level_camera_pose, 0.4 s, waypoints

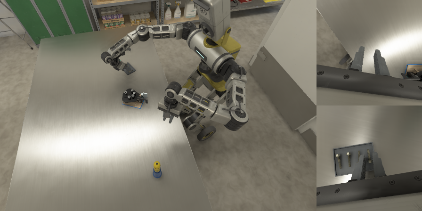R -227 938 953, 53 79 33, 63 -11 -77, 17. L 46 810 447, -8 98 -16, -88 0 47, 23. Base. Camera 1743, 0 83 55, 100 0 0
R443735488553579533563489423017 L512703362492598484412500547023 B500500500

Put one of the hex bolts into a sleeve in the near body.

R443740488552578534564490424017 L511703362
